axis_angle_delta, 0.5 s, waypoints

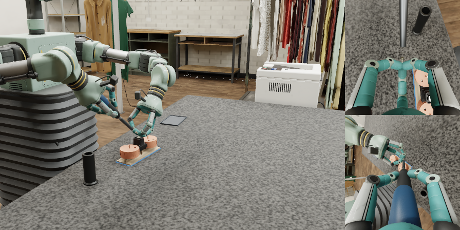R 513 -228 257, 17 71 -69, -18 -66 -73, 22, tips 0 -16 146, 19 10 146, -16 10 146. L 542 -108 132, -13 -60 -79, -93 -21 31, 0, tips 0 7 133, 7 -5 133, -6 -4 133. Base. Camera 1097 -1095 555, -38 88 -30, 92 40 0

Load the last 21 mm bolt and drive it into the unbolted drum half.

right position: 0.5 1.0 -1.1; rotation: -0.16 -0.70 0.70 33.4; gripper: 0.7; thumb: 0.0 2.4 -1.4; index: -3.2 -1.8 -2.3; middle: 3.0 -1.6 -2.2
left position: 0.0 0.0 0.0; thumb: 0.0 -0.4 -0.3; index: -0.5 0.3 -0.4; middle: 0.6 0.3 -0.4
base: 0.0 0.0 0.0
